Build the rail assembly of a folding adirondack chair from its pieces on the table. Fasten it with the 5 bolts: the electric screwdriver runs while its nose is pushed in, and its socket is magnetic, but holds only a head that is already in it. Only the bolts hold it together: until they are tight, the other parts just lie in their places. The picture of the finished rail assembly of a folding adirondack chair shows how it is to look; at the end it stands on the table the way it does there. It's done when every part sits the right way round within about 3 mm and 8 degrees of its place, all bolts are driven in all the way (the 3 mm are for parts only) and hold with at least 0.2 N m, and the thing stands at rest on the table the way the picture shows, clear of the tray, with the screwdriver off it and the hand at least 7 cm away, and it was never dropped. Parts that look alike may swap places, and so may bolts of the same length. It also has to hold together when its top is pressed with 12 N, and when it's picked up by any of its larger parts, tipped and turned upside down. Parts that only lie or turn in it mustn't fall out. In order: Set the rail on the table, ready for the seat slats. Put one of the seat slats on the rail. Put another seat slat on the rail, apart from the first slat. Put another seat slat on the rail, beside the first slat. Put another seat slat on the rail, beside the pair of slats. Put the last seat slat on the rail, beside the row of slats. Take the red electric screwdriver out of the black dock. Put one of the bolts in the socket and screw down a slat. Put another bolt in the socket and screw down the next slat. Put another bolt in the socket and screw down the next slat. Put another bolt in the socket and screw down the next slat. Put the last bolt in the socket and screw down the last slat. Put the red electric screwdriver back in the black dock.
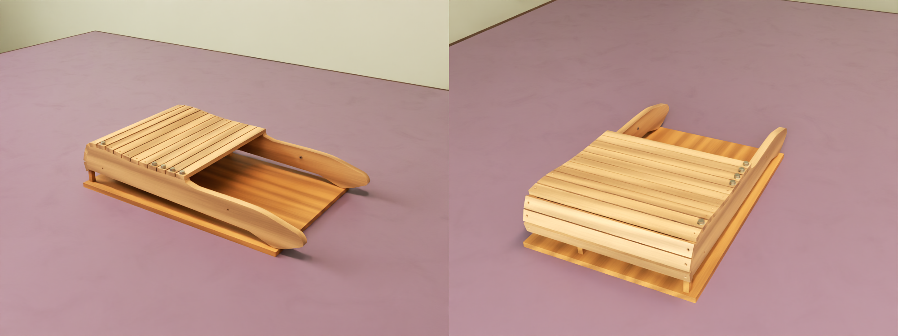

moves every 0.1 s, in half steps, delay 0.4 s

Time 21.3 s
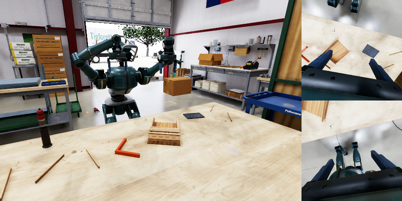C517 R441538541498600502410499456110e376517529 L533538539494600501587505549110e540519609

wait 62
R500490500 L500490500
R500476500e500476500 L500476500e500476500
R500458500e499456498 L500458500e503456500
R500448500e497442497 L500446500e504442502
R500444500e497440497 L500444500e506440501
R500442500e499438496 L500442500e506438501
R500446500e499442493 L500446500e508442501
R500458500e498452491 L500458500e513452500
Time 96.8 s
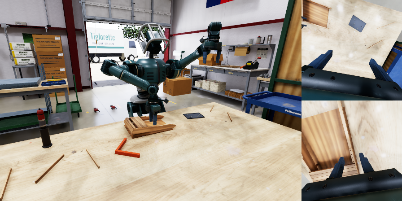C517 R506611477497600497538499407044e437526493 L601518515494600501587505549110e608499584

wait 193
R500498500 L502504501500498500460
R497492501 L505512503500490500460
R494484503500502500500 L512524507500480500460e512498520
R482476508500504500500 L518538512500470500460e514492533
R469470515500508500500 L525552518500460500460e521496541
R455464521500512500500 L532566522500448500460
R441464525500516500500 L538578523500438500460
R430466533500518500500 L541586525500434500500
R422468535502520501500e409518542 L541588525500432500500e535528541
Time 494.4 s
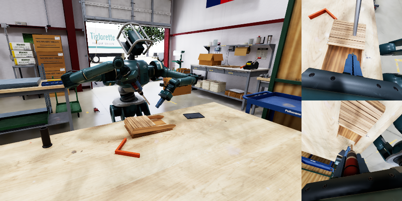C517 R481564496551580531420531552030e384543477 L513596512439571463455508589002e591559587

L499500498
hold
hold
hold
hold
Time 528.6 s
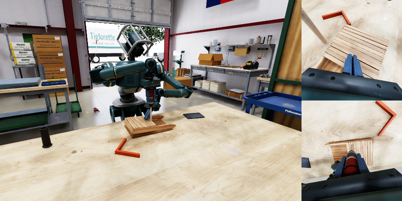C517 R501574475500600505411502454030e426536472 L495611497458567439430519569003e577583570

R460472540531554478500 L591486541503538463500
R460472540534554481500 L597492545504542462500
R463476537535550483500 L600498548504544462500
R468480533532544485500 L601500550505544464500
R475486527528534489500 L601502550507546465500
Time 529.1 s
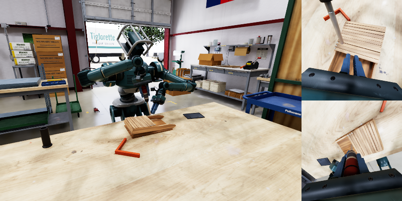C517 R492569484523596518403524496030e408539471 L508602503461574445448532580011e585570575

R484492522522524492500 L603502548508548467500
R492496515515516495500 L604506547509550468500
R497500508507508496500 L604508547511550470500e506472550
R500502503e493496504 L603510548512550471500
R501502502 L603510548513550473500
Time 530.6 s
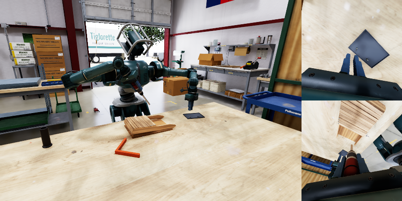C517 R481564496551580531420531552030e384544477 L580610534492600498575507566011e594551611

L500510500
hold
hold
hold
hold
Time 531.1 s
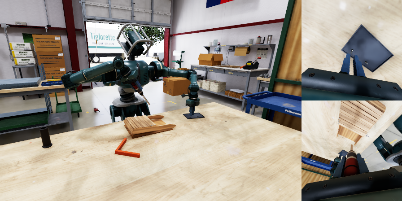C517 R481564496551580531420531552030e384544477 L583620536494600500578505562011e593554611

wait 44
L498502501
L497504503500502500500
L494506505
L492506507
L494506508
L495506507500502500500
L494506505
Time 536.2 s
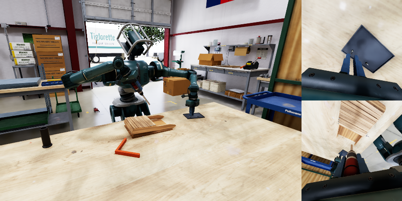C517 R481564496551580531420531552030e384544477 L582620536494600500578505562011e593554611

L495508504
L498508504
L500510503
L500510500
L499510498
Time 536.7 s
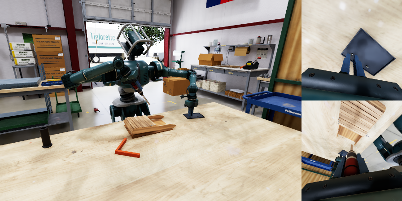C517 R481564496551580531420531552030e384544477 L581622537494600500579505561011e593554612

L500510500
L500508500
L500506500
L500506500
L500500500
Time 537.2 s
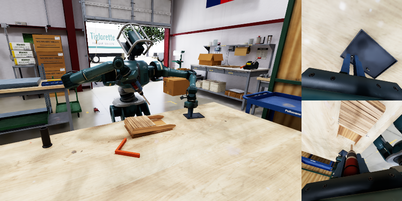C517 R481564496551580531420531552030e384544477 L580625538494600500579505561011e593555612

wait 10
L500498500
L500498500500500500495
L500498500
hold
hold
L498500501
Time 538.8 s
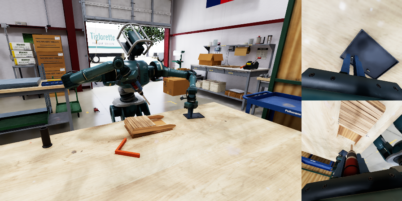C517 R481564496551580531420531552030e384544477 L580626538494600500579505561011e593555612

L498500507
L495500512
L495500512
L495500510
hold
L498500501500500500505
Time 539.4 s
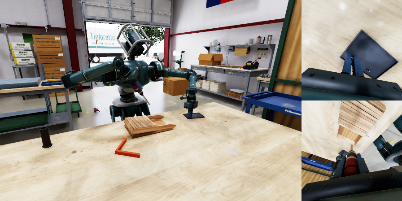C517 R481564496551580531420531552030e384544477 L580625538494600500579505561006e593555612

hold
hold
hold
L502500499
L505500493
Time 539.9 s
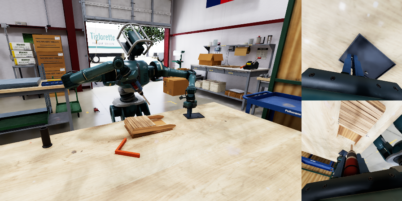C517 R481564496551580531420531552030e384544477 L579625540494600500579505561008e593554614

L508500491
L508500491
L506500492
hold
L502502499
hold
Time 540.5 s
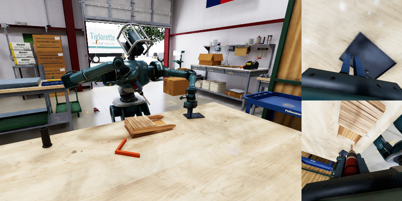C517 R481564496551580531420531552030e384544477 L580625539494600500579505561011e593555613

hold
hold
hold
hold
hold
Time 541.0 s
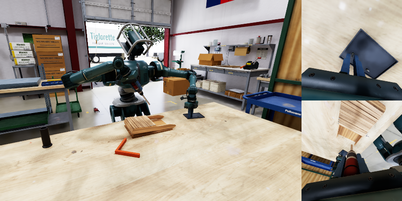C517 R481564496551580531420531552030e384544477 L581626538494600500579505561011e593555612

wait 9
L500500500500500500489
hold
hold
hold
hold
hold
hold
hold
hold
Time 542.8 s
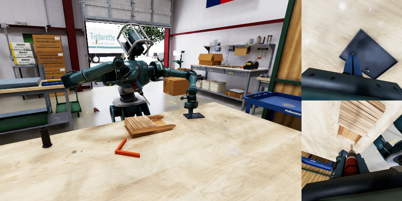C517 R481564496551580531420531552030e384544477 L581626538494600500579505561002e593555612

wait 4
L500498500
L500492500
L500484500
L498470501
L498458501
L495444497500496503500
L485436492498492504500
L470434486497484508500
L453440482496474514500
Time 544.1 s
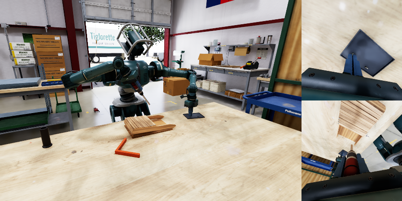C517 R481564496551580531420531552030e384544477 L581621538494600500579505561002e593554613

L432450474494462521500
L416462467494454526500
L403474462495448531500
L397484457496444535500e502504469
L394488454499442538500
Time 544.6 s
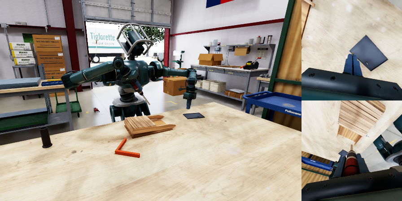C517 R481564496551580531420531552030e384544477 L574605535487599496568512572002e593551613

L393490455503442540500
L390492455505442543500
L391490454508444543500
L393486455511448543500
L397482457511450543500
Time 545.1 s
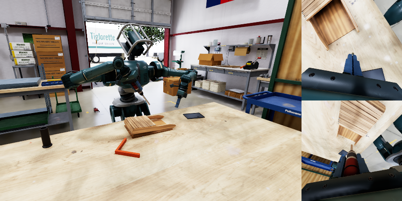C517 R481564496551580531420531552030e384544477 L549600526464591481521527594002e594552605

L404482459510456539500e489520454
L416484464510464533500
L433490471509474526500
L449496478506484519500
L468498485504490510500
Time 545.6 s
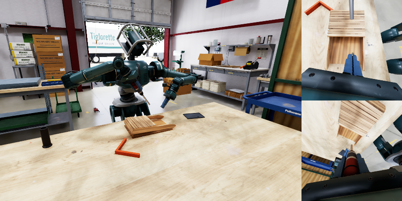C517 R481564496551580531420531552030e384544477 L524598517446578468470517594002e592559593

L482500492
hold
hold
hold
hold
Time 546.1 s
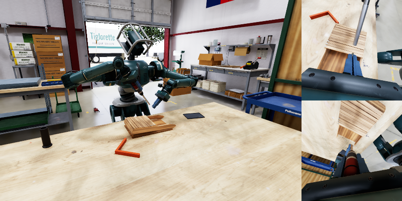C517 R481564496551580531420531552030e384544477 L507596510438568461449502586002e590563583

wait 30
R503502503
R511510506
R518516511e519518491
R514514509 Le502496499
hold
R500498500
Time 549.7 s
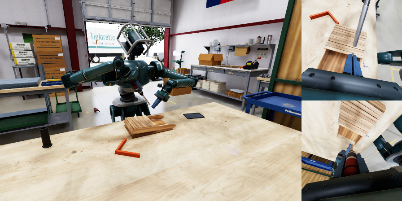C517 R482564496551580531420531552030e384544477 L507596510438568461449502586002e589563582

hold
hold
hold
hold
hold
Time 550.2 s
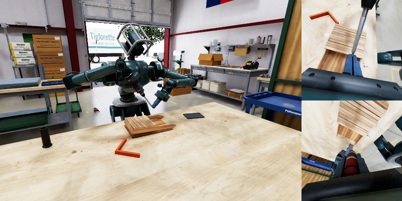C517 R484567498551580531420531552030e386545476 L507596510438568461449502586002e589562582

hold
R500498500
hold
R500500500
R501502502
R503504503
hold
R501502502
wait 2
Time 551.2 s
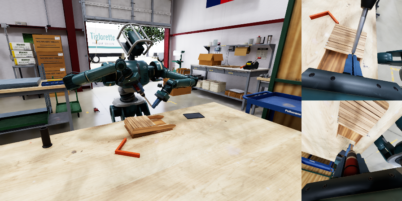C517 R484567498551580531420531552030e387546476 L507596510438568461449502586002e589562582

hold
R500498500
hold
hold
hold
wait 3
